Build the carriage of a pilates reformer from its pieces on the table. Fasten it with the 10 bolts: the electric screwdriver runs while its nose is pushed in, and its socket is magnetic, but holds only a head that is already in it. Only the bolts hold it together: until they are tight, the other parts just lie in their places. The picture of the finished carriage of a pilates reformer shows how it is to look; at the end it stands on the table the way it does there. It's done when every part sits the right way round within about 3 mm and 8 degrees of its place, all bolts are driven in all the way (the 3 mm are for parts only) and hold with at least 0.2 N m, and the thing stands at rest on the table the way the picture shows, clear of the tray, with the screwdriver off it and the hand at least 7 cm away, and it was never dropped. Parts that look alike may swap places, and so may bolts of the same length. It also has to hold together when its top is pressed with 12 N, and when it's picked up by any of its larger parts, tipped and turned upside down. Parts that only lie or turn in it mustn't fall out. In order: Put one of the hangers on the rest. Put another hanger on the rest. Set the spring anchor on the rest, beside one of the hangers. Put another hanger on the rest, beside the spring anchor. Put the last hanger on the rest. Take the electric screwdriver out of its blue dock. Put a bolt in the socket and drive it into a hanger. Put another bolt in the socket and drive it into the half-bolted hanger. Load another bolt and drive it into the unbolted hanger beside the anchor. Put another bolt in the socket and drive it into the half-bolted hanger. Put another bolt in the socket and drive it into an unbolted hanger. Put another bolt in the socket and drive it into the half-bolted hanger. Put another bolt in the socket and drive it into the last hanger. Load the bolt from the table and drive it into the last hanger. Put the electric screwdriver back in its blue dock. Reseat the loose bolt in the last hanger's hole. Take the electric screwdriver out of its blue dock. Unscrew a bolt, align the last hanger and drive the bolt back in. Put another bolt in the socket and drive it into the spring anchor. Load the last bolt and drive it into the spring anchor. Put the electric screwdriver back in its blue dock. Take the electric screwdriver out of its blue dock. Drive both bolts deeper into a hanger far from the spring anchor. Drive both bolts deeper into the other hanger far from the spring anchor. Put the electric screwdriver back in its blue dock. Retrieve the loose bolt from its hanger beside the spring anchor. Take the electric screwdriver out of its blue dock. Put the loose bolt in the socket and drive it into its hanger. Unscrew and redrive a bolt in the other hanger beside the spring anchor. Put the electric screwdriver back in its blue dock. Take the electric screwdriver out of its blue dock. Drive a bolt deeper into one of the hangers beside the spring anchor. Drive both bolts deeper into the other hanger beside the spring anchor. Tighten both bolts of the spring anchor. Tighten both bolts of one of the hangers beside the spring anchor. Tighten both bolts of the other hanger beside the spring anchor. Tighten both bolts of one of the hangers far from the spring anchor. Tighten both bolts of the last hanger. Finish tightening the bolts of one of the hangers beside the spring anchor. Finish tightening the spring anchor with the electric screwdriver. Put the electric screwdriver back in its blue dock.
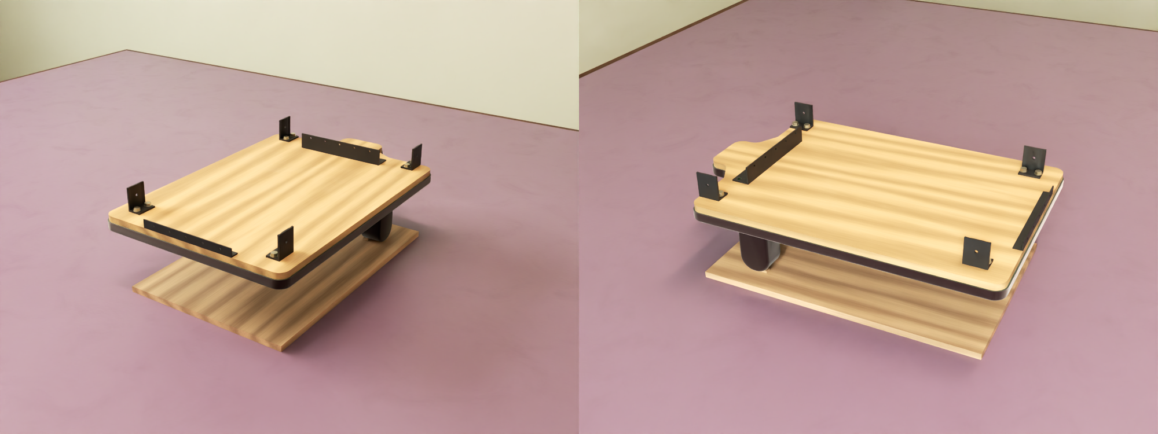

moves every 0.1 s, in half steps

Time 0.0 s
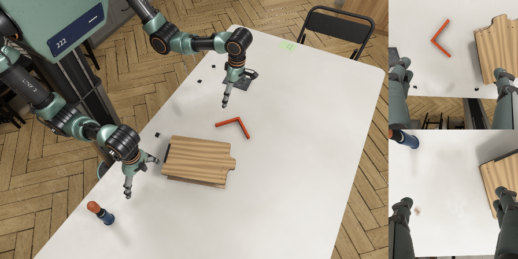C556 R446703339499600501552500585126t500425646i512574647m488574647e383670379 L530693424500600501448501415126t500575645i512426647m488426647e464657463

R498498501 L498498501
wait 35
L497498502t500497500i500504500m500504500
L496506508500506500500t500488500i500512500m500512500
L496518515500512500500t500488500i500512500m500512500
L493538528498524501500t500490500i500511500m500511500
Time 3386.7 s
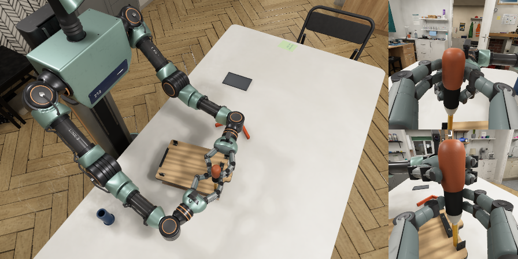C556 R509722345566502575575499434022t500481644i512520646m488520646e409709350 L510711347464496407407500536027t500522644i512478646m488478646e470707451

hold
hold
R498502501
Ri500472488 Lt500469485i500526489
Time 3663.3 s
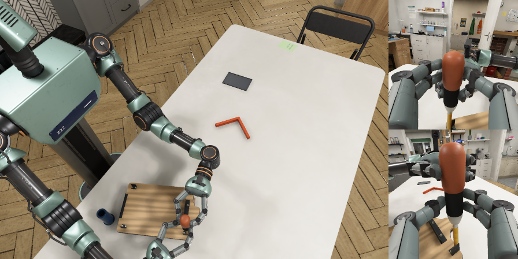C556 R482721303567501574574501433023t500481645i512521646m488521646e381712308 L484709305464500407407496536028t500522644i512478646m488477646e442709409

hold
hold
hold
hold
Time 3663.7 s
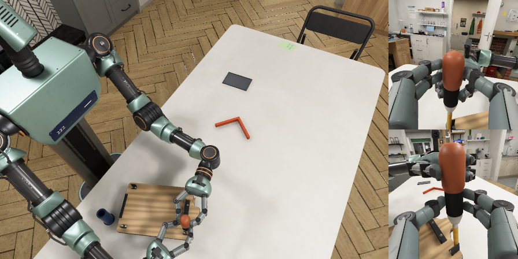C556 R482721303567501574574501433023t500481645i512521646m488521646e380712308 L484709305464500407407496536028t500522644i512478646m488477646e442709409

hold
hold
R500498503m500473488 L498498504
R500504503 L498504504
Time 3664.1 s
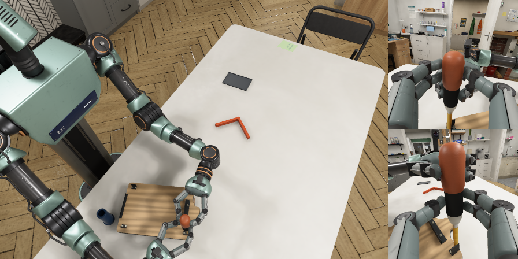C556 R482721303567501574574501433023t500481645i512521646m488521646e381712308 L485709305464500407407497536028t500522644i512478646m488477646e443709409

R500508503 L498508504
R500512503 L498512504
R500512503 L500512503
hold
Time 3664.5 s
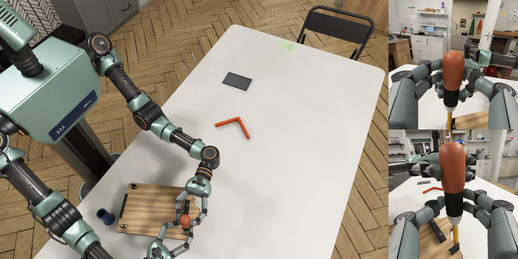C556 R482722303567501574574500433023t500481645i512521646m488521646e381711308 L484710305464500407407497536028t500522644i512478646m488477646e443709409

hold
hold
Rt500531484
Rt500530484 L497502502t500468483m500524491
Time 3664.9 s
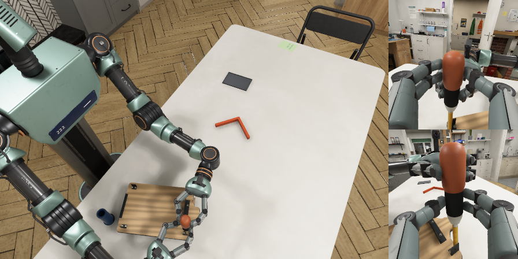C556 R482723303566501575575501434022t500482644i512521646m488521646e381711308 L485711305465500406406497535028t500522645i512478646m488478646e443709409

R500500503 L497500502
R501494502i500472488 L497494502
R501492502 L497490502
R500490503 L497490502
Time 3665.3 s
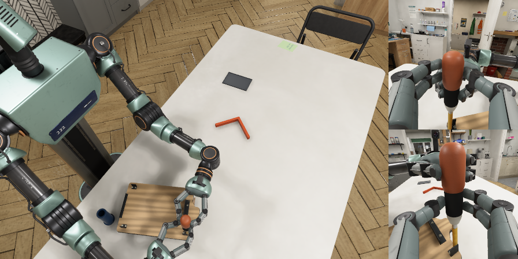C556 R482722303567501575575501433023t500481645i512521646m488520646e381712308 L485710305465500406407496535027t500522644i512477646m488477646e443709409

Ri500473489m500474489 L497490502t500469484
hold
R500496503
hold
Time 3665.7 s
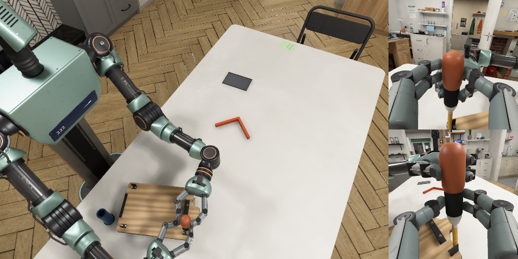C556 R482722303567501574574501433023t500481645i512521646m488520646e381712308 L485710305465500407407496535027t500522644i512477646m488477646e443709409

hold
hold
hold
hold
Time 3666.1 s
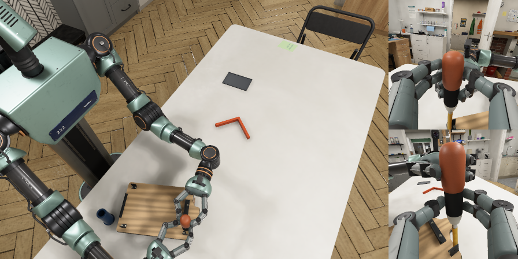C556 R482721303567501574574501433023t500481645i512521646m488520646e381712308 L485709305464500407407496535027t500522644i512477646m488477646e443709409

R500498503498498501500t500523490i500481493m500481493
R501498502498492501500t500507498i500494499m500494499 L497498502500494500500
R500498503500488500500t500499500i500501500m500501500 L495496504500488500500
R498496504500490500500t500498500i500502500m500502500 L495496504498490501500
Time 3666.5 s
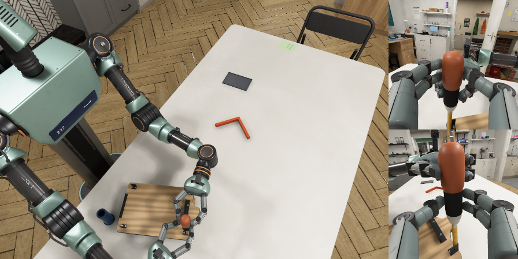C556 R482721302563501578578501437026t500478645i512522646m488521646e384708307 L484709305469500405405496531027t500521644i512477646m488477646e440712410

Rt500498499i500504500m500504500 Lm500525490
R497496502t500496500i500504500m500504500 L498494501
R497494502t500492500i500508500m500508500
Ri500506500m500506500 L498492504
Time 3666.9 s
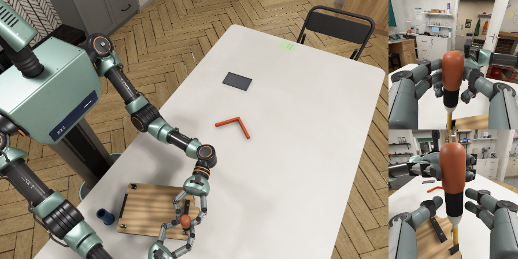C556 R482721303562502578578501438038t500473645i512528647m488528646e385707306 L485709305470500405405496530027t500521644i512477646m488477646e439713410

R498494504t500495500i500504500
R497494502i500501500 L498490504m500526490
R497492502t500499500 L497490502
R495492504 L497490502
